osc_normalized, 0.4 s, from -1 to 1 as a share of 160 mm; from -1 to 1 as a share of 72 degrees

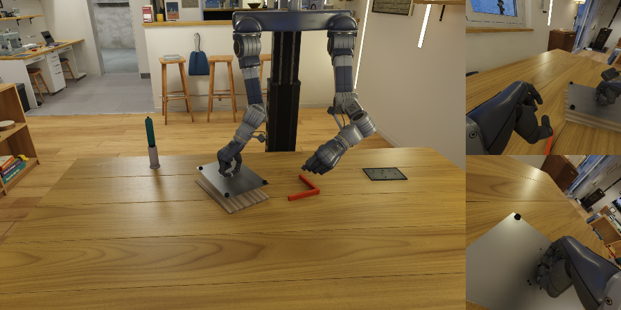R 508 -311 65, 0 1 -100, 45 -89 -1, 0, tips 18 36 107, 19 54 108, 6 45 63, -10 43 56, -21 42 51. L 621 -60 156, -32 -59 -74, -85 53 -5, 14, tips 17 -26 106, 17 -67 107, 7 -44 74, -10 -40 66, -22 -39 59. Base. Camera 1568 -333 677, -90 3 -44, 4 100 -2

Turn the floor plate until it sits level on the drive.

[0.000, 0.000, 0.000, 0.000, 0.000, 0.000, 1.00, 0.000, 0.000, 0.000, 0.000, 0.000, 0.000, 0.000, 0.000, 0.000, 0.000, 0.000, 0.000, 0.000, 0.000, 0.000, 0.000, 0.000, 0.000, 0.000, 0.000, 0.000, 0.69, 0.000, 0.000, 0.000, 0.000, 0.000, 0.000, 0.000, 0.000, 0.000, 0.000, 0.000, 0.000, 0.000, 0.000, 0.000, 0.000, 0.000, 0.000]
